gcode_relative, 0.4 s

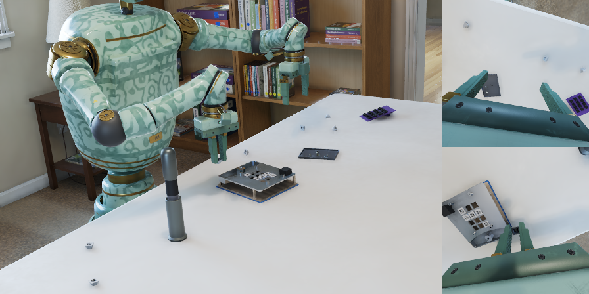R 489 -111 874, -1 0 -100, -36 -93 1, 16. L 452 365 915, 0 0 -100, 1 100 0, 110. Base. Camera 1481 -1357 1476, -58 74 -34, 80 59 -8

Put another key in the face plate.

T1 G91 G1 X27.9 Y84.6 Z-16.9 A0.2 B-0.3 C6.9 S12.6
